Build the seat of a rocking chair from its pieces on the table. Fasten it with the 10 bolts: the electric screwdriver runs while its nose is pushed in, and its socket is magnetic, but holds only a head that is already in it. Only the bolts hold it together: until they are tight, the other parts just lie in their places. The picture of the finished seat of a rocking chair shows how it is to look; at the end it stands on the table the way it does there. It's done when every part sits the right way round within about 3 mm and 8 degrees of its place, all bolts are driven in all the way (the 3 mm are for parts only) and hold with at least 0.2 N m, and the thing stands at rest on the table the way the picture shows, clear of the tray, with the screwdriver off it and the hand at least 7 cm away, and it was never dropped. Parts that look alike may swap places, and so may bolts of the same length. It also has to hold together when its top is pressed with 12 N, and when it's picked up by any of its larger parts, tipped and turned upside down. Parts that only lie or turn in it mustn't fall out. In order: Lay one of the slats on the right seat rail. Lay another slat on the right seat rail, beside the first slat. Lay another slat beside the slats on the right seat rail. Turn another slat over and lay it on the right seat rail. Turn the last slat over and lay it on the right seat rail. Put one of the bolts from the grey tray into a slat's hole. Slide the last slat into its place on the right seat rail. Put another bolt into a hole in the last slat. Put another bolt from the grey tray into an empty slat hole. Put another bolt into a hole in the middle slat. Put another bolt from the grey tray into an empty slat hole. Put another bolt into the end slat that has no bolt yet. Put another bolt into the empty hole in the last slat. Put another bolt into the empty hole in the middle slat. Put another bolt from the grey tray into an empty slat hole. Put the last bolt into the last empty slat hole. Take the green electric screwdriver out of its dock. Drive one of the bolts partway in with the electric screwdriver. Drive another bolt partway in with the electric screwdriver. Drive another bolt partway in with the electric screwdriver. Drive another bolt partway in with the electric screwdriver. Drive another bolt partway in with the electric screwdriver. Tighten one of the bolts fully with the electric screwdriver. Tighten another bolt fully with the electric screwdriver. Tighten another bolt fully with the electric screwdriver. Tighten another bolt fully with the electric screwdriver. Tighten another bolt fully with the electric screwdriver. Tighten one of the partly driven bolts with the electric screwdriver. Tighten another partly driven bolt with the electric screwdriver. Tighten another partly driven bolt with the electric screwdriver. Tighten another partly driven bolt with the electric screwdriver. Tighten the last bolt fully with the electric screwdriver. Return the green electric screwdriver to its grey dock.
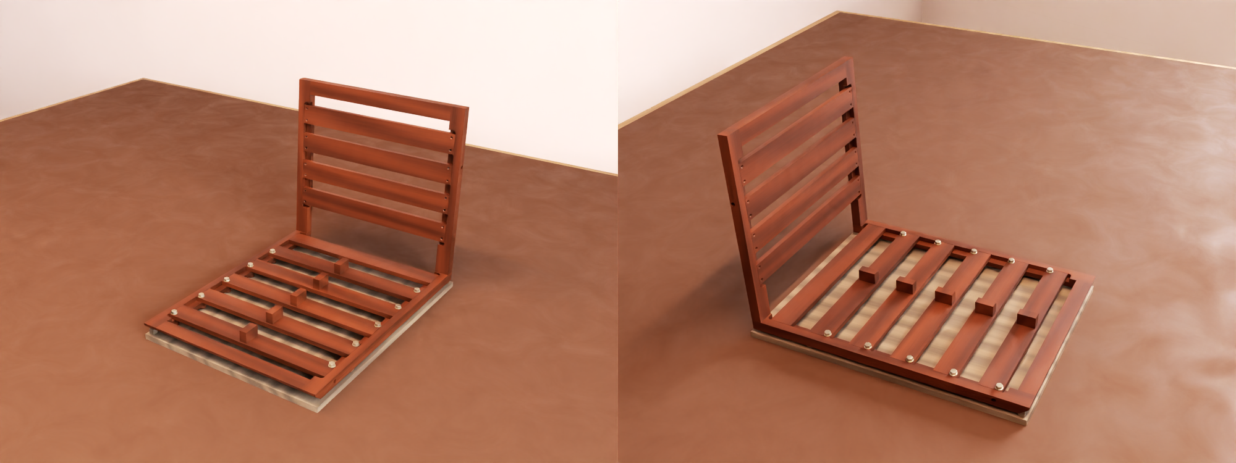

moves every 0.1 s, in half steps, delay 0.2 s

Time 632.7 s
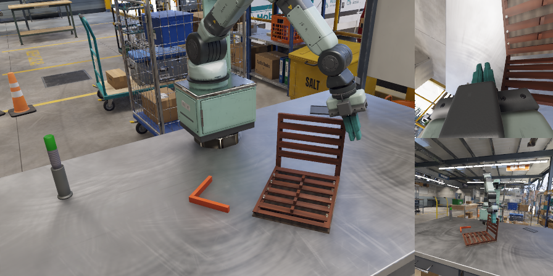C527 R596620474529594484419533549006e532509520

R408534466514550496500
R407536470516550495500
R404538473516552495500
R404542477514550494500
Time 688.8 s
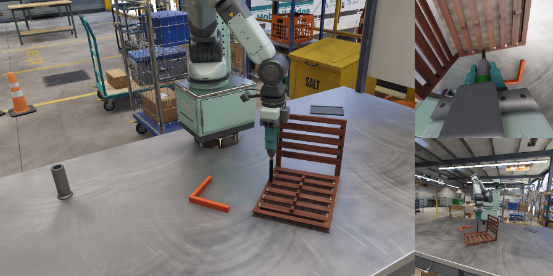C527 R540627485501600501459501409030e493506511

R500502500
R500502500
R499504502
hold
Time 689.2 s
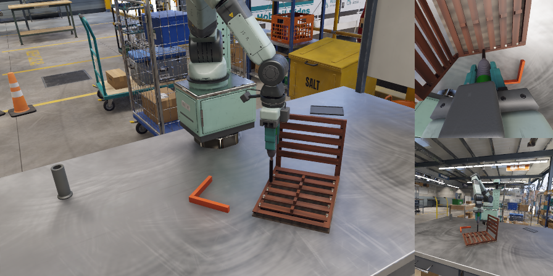C527 R540627485501600501459501409030e493507510

hold
hold
hold
R500502500
R500498500
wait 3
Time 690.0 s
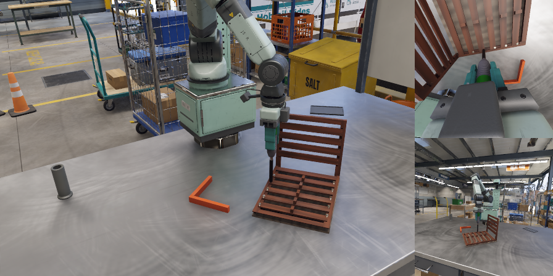C527 R540627485501600500459501409030e493506511

hold
hold
hold
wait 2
R500500500
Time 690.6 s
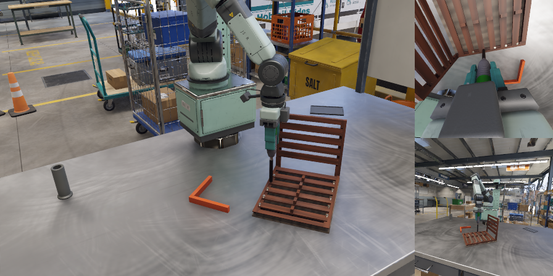C527 R540627485501600500459501409030e493506511

R500504500
R500506500
R500508500
hold
hold
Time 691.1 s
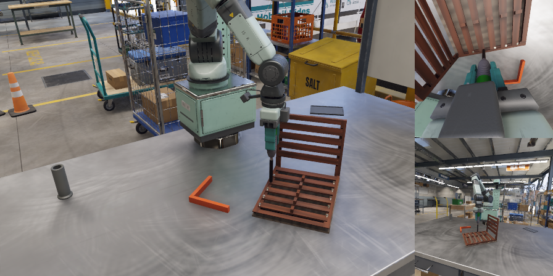C527 R540628485501600500459501409030e494507510

hold
hold
hold
hold
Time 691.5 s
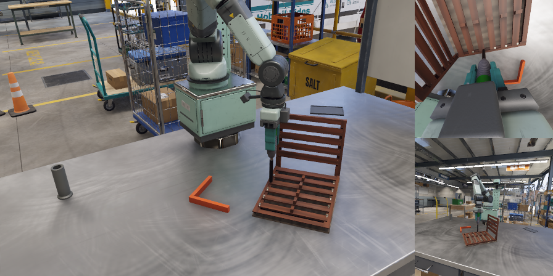C527 R540628485500600501459501409030e494507510

hold
hold
R500502500
R500500500
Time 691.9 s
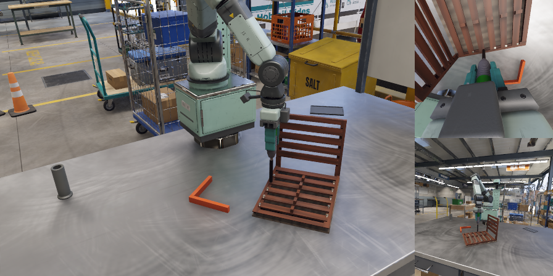C527 R540628485501600501459501409030e494507510

R500498500
hold
hold
hold
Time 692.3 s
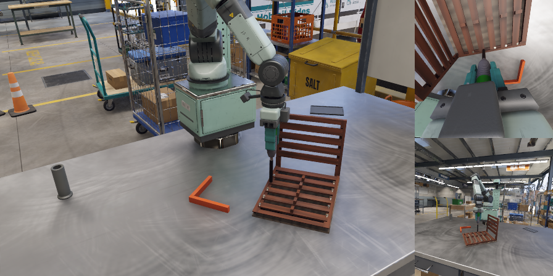C527 R540628485501600501459501409030e494507510

hold
hold
hold
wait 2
R500502500
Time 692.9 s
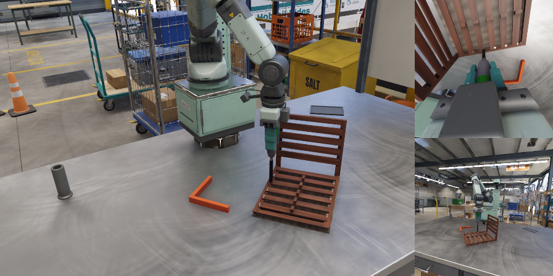C527 R540628485501600500459501409030e494507510

R498506499
R498508499
hold
hold
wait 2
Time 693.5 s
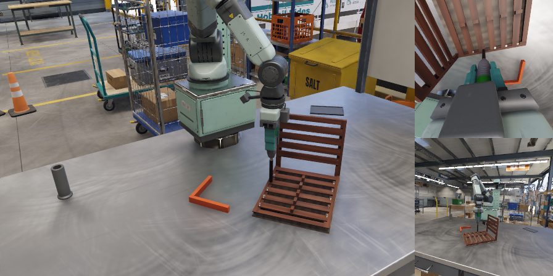C527 R540628485501600501459501409030e494507510

hold
hold
R500504500
hold
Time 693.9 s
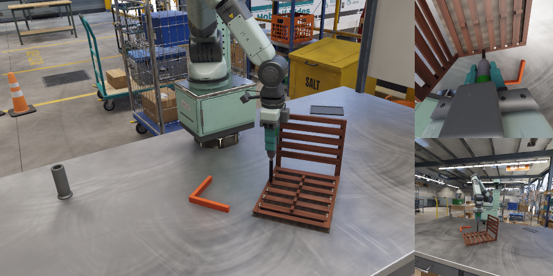C527 R540628485501600501459501409030e494507510

hold
R500502500
R498498499
hold
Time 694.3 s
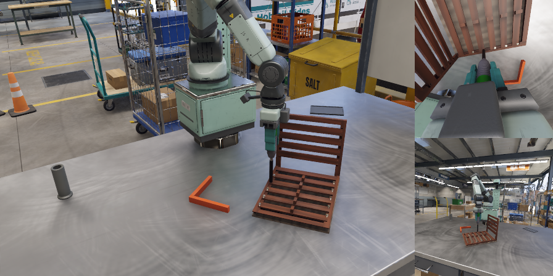C527 R540628485501600501459501409030e494507510

hold
hold
hold
hold
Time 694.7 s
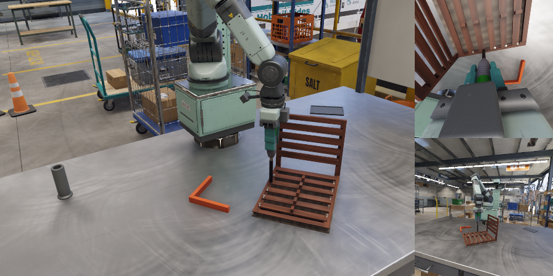C527 R540628485501600501459501409030e493507510

hold
hold
hold
R500502500
R500506500
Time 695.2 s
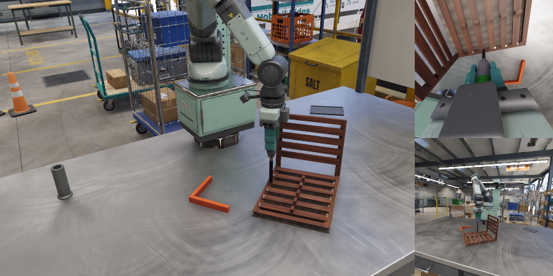C527 R540628485501600501459501409030e493507510

R500508500
R500508500
hold
hold
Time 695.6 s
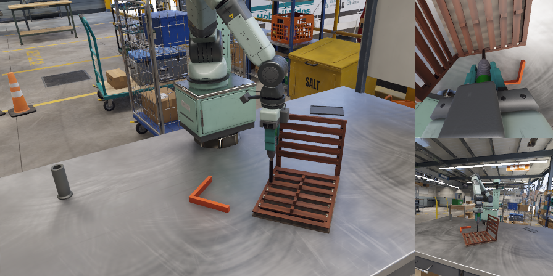C527 R540628485501600501459501409030e494507510

hold
hold
hold
hold
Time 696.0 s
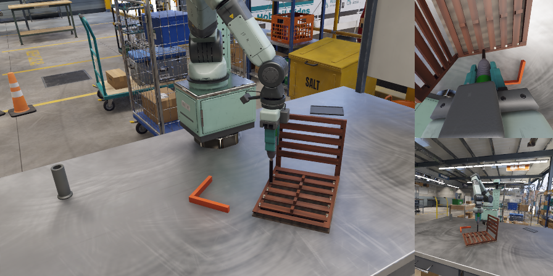C527 R540629485501600501459501409030e494507510

hold
hold
R500502500
R500498500
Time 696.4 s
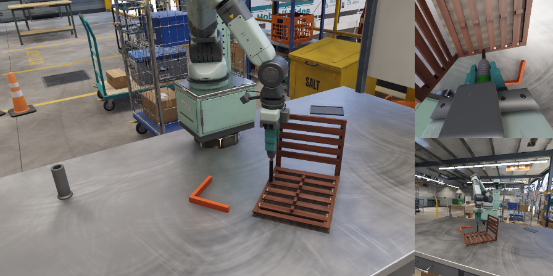C527 R540629485501600501459501409030e494507510

R500498500
hold
hold
hold
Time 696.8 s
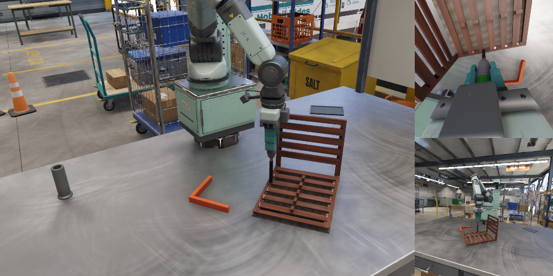C527 R540628485501600501459501409030e494507510

hold
hold
hold
hold
hold
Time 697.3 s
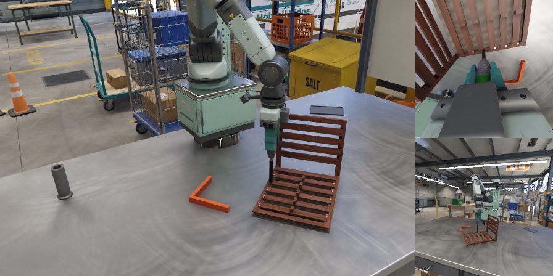C527 R540628485501600501459501409030e494507510

hold
R501500498
R498500493505500497500
R493502483513500494500
R487502475522500490500
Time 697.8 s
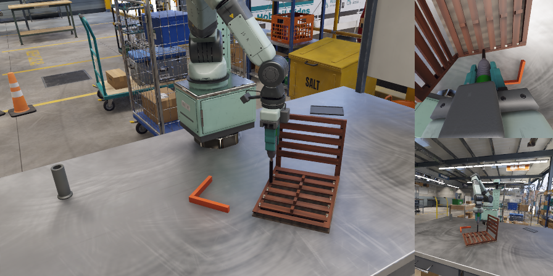C527 R540628485501600501459501409030e494507510

R485504468527500488500
R482506465530500486500
R482506465528500486500
R483508467525500487500
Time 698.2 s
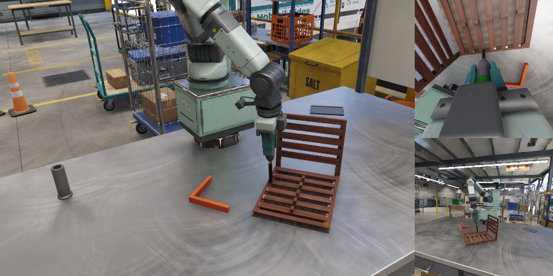C527 R538629479509598520460522411030e483516503

R486508470523500488500
R489508475520500492500
R493504483515500492500
R497498491508500496500
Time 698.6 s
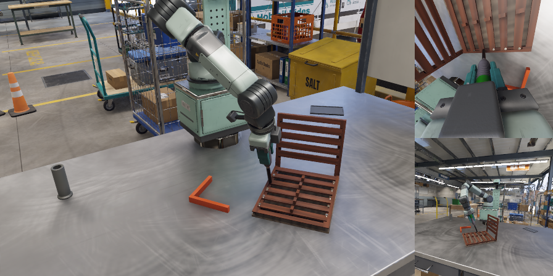C527 R534631473518591538463542417030e474531496

R499492497
R502488501497500501500
R504484506492500504500
R507482511485500508500
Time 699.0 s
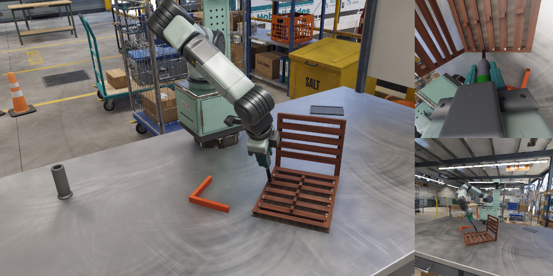C527 R534630471520588543464547419030e472536494

R508480515475500511500e512442527
R508480520470500514500
R508484521468500513500
R508488520470500514500
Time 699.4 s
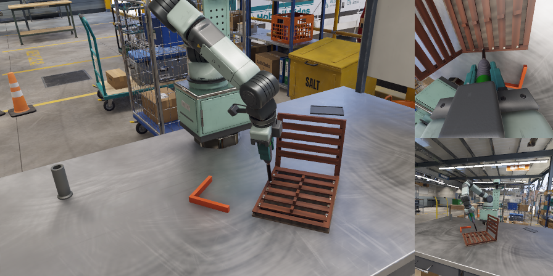C527 R535626474514595529461532414030e474527498

R507492517475500513500
R506496514478500510500
R505498510483500507500
R504500506487500506500
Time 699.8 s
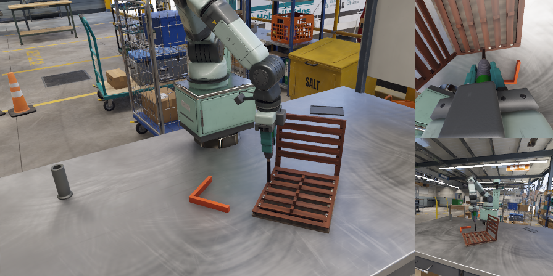C527 R537625478504600509459510409030e483512506

R501500503492500504500
hold
hold
hold
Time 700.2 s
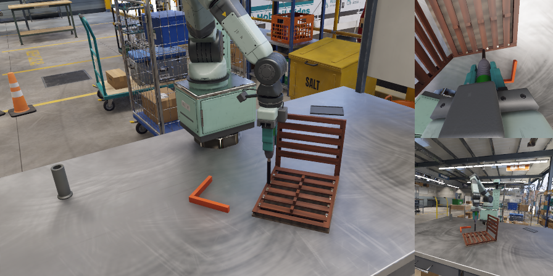C527 R537625479501600500459500409030e489507510

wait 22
R497498495
R497498491
R497500489
R497500489
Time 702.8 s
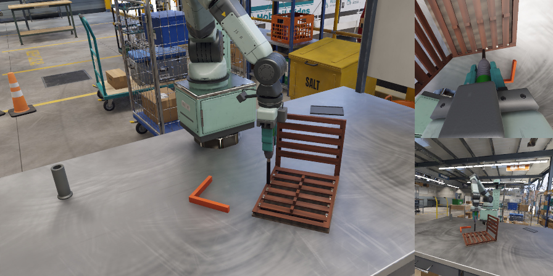C527 R537625478501600500459500409030e489507510

R497502491
R496502492
R497504495
hold
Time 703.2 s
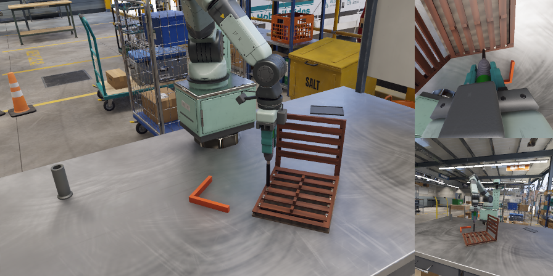C527 R536625476501600500459501409030e488509509

R500502500
R500502500
R500504500
R500504500
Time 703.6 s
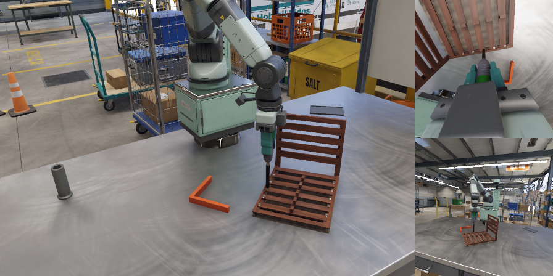C527 R536626476501600500459500409030e488509508

R500502500
hold
R500500500
R498500499
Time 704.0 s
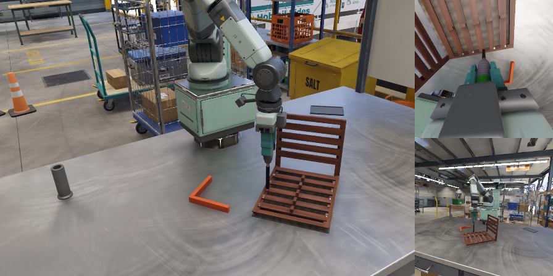C527 R536627476501600500459500409030e489510508

R497500501
hold
R499498502
hold
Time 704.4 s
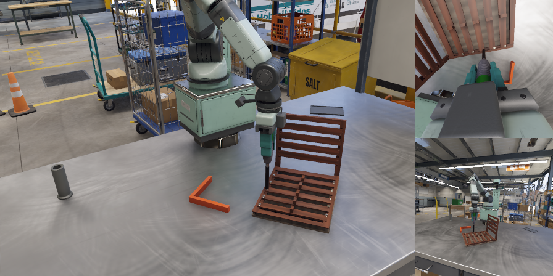C527 R536627476501600500459501409030e489510508

hold
R500500500
hold
R500502500
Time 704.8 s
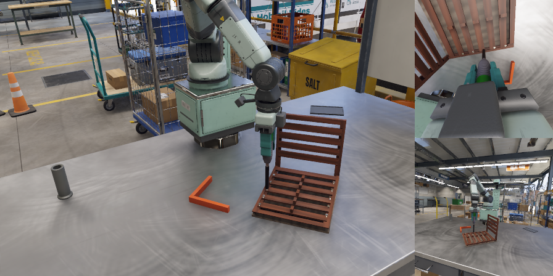C527 R536627476501600500459500409030e489509508

R500504500
R498504499
hold
R498504499
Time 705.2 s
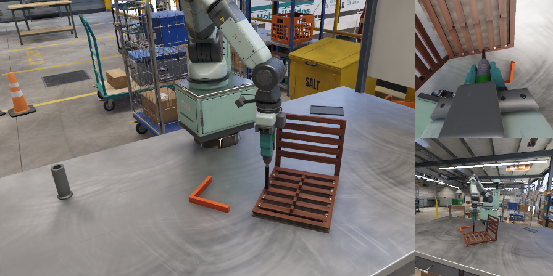C527 R536628476501600500459501409030e489510508

R500504500
hold
R500502500
R500498500
hold
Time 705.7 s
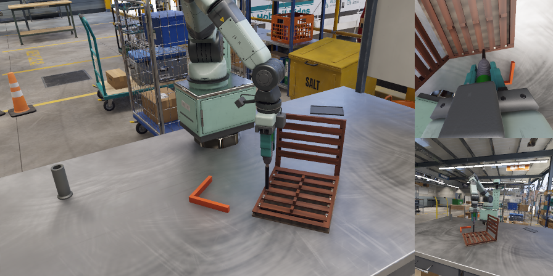C527 R536628476501600500459501409030e489510508

hold
hold
hold
hold
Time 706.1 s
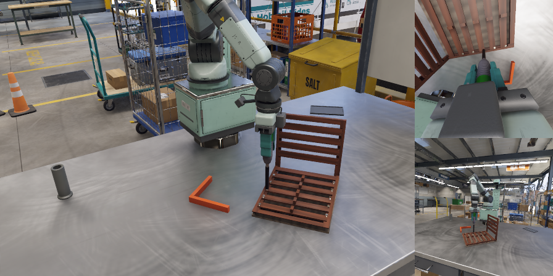C527 R536627476501600500459501409030e489510508

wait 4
R500504500
R500508500
R500508500
R500506500
R500506500
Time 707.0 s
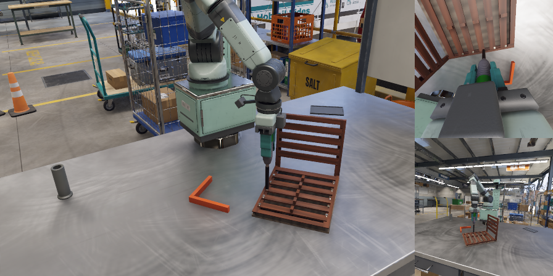C527 R536628476501600500459501409030e489510508

hold
hold
hold
hold
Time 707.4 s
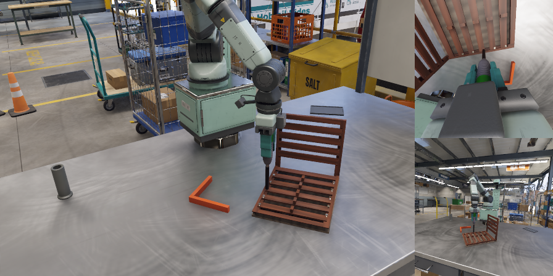C527 R536628476501600500459501409030e489510507

hold
hold
hold
R500500500
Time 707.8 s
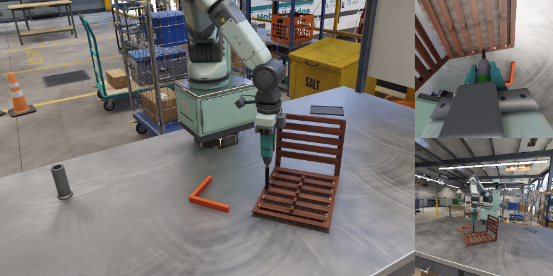C527 R536628476501600500459501409030e489510507

R500498500
R500498500
hold
hold
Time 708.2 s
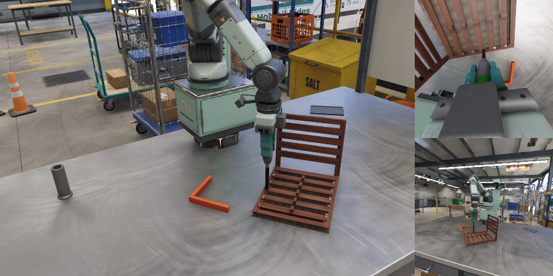C527 R536628476501600500459501409030e489510508

hold
hold
hold
hold
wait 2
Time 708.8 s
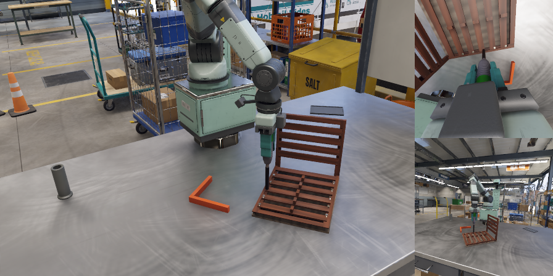C527 R536628476501600500459501409030e489510508

hold
R499500497503500499500
R497500491507500498500
R494502481514500494500
R488504471522500490500
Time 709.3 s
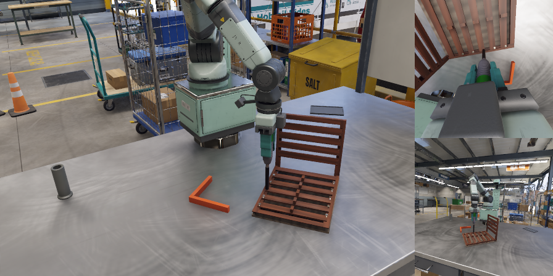C527 R536628476501600501459501409030e488510507

R486506466525500487500
R483508463528500486500
R484510465528500486500
R485510468525500487500
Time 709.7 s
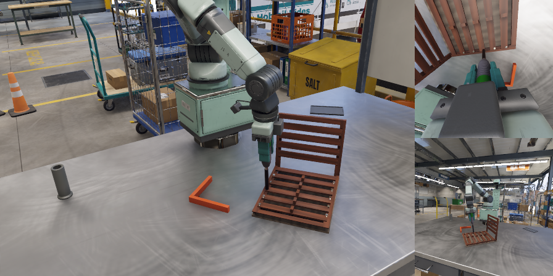C527 R533628470508598518460519410030e479520501

R488510471523500488500
R490508478518500491500
R492504485513500494500
R496496492
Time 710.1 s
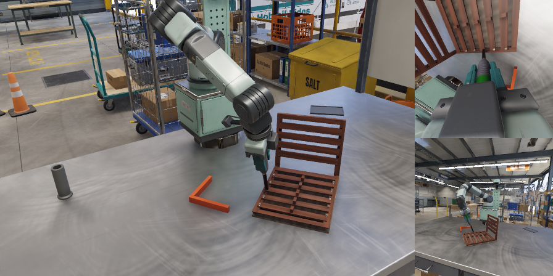C527 R530630464517591538463542417030e474536494

R499490497
R502486501497500501500
R503484505490500505500e494474511
R503480509482500509500
